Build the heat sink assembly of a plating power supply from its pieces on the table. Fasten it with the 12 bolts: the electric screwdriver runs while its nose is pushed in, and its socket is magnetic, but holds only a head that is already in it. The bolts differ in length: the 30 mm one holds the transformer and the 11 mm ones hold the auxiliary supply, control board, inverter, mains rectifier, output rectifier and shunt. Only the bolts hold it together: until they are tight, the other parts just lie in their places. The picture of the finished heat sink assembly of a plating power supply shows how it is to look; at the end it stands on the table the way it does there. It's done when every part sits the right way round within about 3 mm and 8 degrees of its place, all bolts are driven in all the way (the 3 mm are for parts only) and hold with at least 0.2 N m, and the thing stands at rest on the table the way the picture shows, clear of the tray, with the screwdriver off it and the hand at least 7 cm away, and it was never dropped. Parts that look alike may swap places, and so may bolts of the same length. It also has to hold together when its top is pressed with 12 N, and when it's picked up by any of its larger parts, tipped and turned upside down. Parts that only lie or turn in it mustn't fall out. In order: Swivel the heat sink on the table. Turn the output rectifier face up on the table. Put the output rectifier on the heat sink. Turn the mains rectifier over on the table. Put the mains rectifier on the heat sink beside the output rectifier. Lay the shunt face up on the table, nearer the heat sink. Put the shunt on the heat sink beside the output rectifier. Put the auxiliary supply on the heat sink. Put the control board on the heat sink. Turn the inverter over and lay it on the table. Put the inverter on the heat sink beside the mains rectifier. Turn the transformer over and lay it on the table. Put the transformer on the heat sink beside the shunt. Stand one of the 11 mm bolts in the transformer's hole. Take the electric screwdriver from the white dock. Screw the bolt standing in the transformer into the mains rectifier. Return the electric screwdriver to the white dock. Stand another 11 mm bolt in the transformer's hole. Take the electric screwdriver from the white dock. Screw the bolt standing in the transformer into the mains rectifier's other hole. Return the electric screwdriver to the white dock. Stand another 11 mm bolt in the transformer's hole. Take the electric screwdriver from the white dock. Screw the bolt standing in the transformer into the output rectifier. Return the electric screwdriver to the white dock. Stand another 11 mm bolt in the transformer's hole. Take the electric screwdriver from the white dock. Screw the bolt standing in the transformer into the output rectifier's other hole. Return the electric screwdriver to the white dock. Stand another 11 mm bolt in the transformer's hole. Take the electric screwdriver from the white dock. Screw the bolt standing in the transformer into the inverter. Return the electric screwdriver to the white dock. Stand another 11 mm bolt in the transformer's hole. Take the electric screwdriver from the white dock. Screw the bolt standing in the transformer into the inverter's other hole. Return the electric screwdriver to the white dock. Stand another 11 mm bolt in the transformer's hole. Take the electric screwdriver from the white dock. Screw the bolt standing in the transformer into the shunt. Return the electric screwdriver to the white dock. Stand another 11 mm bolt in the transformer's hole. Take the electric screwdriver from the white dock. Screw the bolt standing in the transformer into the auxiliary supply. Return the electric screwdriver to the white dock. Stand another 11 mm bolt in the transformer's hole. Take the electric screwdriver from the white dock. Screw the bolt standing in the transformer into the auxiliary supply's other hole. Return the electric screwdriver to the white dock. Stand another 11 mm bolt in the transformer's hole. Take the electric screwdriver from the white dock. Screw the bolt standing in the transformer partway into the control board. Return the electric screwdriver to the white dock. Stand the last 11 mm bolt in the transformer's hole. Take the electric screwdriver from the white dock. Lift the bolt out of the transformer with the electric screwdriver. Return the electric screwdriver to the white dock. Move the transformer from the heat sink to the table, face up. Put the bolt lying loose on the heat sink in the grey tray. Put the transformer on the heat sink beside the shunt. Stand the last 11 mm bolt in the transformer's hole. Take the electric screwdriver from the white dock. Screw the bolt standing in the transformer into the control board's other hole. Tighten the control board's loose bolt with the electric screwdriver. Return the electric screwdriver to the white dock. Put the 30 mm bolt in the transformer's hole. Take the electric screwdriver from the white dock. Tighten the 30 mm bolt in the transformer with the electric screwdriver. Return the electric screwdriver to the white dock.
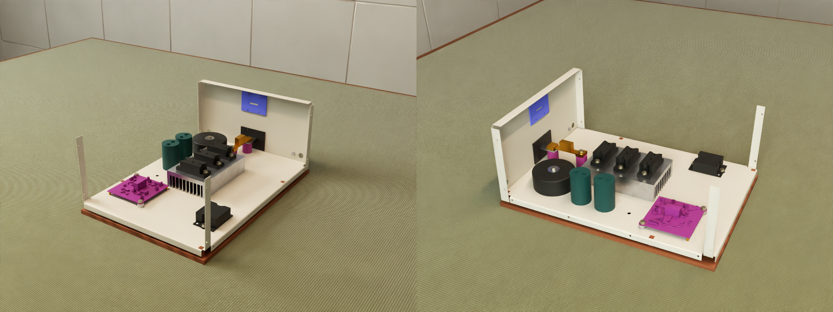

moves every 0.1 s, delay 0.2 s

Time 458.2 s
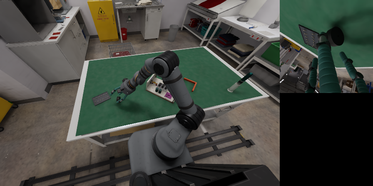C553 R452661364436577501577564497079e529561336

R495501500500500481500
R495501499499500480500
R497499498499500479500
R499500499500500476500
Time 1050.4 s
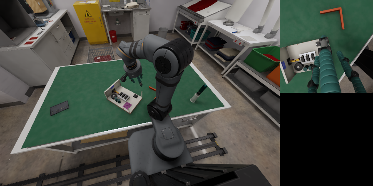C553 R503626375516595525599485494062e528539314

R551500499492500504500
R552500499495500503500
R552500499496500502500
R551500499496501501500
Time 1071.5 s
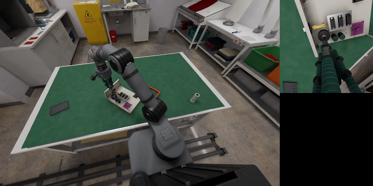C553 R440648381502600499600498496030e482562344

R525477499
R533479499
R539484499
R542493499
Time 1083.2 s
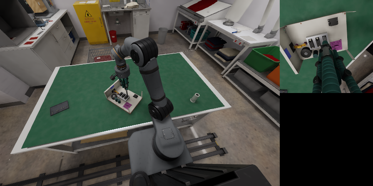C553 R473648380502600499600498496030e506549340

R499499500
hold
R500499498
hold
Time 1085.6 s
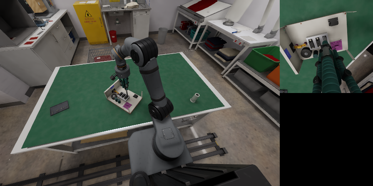C553 R473648380501600499600499496030e506549340

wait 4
R500500500
R500502500
R500503500
R500504500
hold
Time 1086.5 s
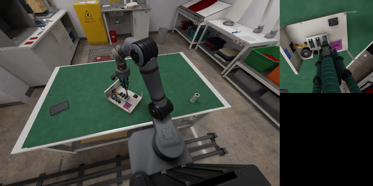C553 R473648381501600499600499496030e506549341

R500503500
hold
R500504500
hold
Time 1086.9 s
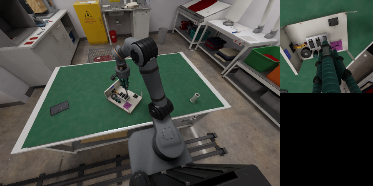C553 R473649381501600499600499496030e506549341

hold
hold
hold
hold
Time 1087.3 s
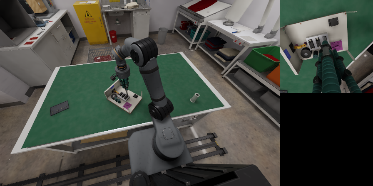C553 R473649381501600499600499496030e505549341

R499504500
hold
hold
hold
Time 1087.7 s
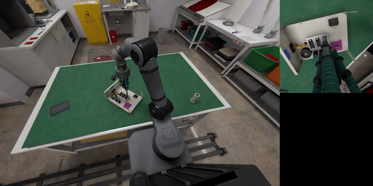C553 R473649381501600499600499496030e505550341

R500503500
hold
hold
R500504500
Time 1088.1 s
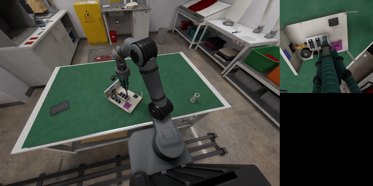C553 R473649381501600499600499496030e505550341

hold
hold
hold
hold
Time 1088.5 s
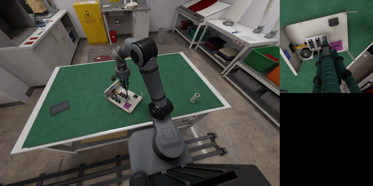C553 R473650381501600499600499496030e505550341

hold
R499504500
hold
hold
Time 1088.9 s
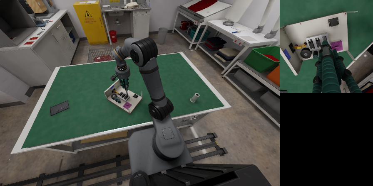C553 R473650381501600499600499496030e505550341

hold
hold
hold
R500504500
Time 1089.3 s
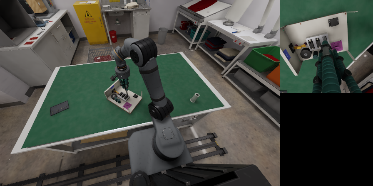C553 R473650381501600499600499496030e505550341

hold
hold
hold
hold
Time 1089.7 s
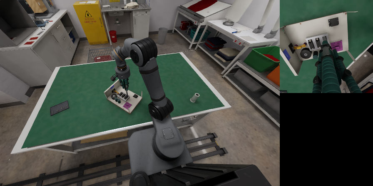C553 R473650381501600499600499496030e505550341

hold
hold
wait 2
Re491498497
hold
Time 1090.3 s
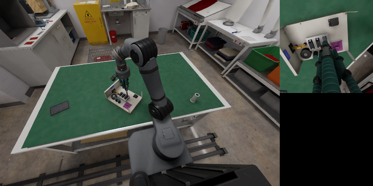C553 R473650381501600499600499496030e505550341

R499503500
hold
hold
hold
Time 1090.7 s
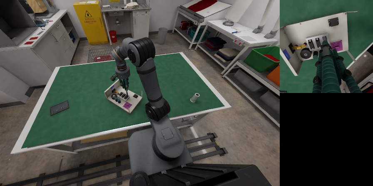C553 R473650381502600499600498496030e503549340

hold
R500501500
R500499501
R500495501
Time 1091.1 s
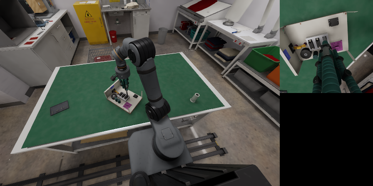C553 R473650381501600499600499496030e503549340

R501489500
R505479500
R513472499
R521468498
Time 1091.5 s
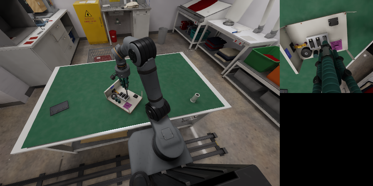C553 R473646380501600498600499496030e504548339

R527465498
R532464498
R536468498
R540475498
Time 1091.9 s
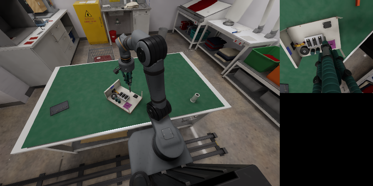C553 R481634380500600499600500496030e512544333

R543484498
R546492498
R549497498
R550499498
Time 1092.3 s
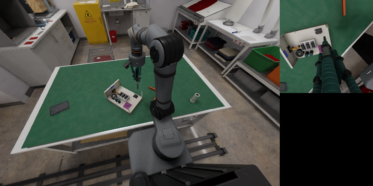C553 R500622379500600499600500496030e523541327

R551499497
R550499497
R550499498
R550499498
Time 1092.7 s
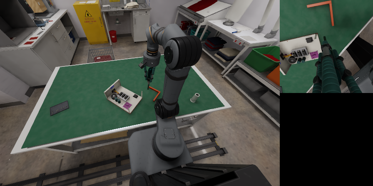C553 R522622378500600499600500496030e535540323

R550500498
R550500498
R551499498
R551498498
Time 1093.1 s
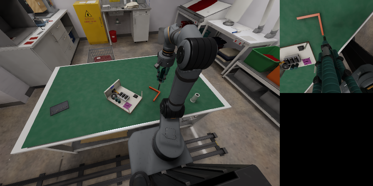C553 R544622378500600499600500496030e544540320

R551498498
R550499498
R549499499
R549499499
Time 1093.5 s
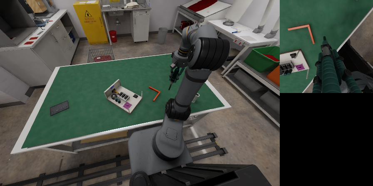C553 R567622377500600499600500496030e553540320

R550499498
R550500497
R550500497
R549501498
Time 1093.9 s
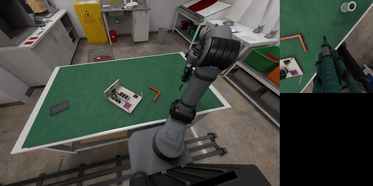C553 R589622376500600499600500496030e564541323

R548503498
R548507498
R546512498
R542518498
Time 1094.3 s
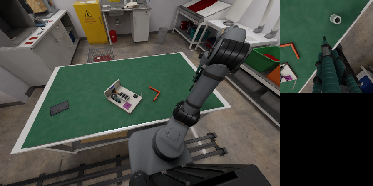C553 R610623375500600499600500496030e576544327

R535523498
R525526499
R515528500
R507530500
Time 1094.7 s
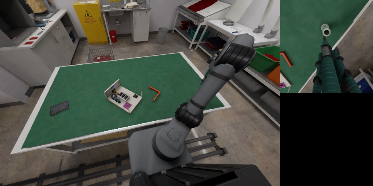C553 R627632375500600499600500496030e588550331

R501532500
R498531500
R498529500
R499525501
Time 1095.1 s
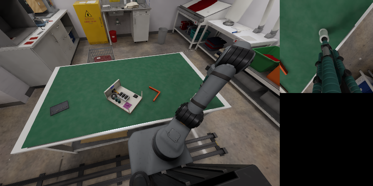C553 R631646374500600499600500496030e593553333

R499520500
R499514500
R499508500
R500504500
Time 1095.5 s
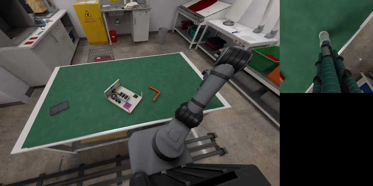C553 R630657374500600499600500496030e595556336

R500502500
hold
hold
hold
